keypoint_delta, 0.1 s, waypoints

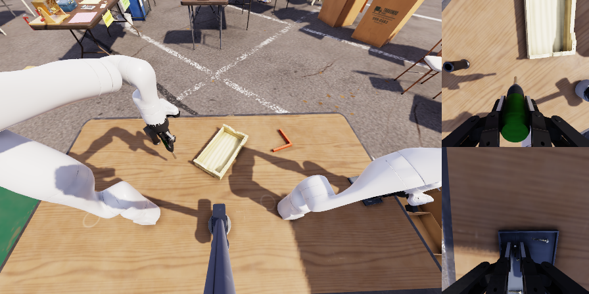R 776 785 220, 0 100 0, -98 0 -18, 12. L -228 545 384, -1 100 1, 78 1 -62, 32. Camera 1573, 0 84 54, 100 0 0

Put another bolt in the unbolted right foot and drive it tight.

R500499500500500500500500500 L500499501476500519527501479
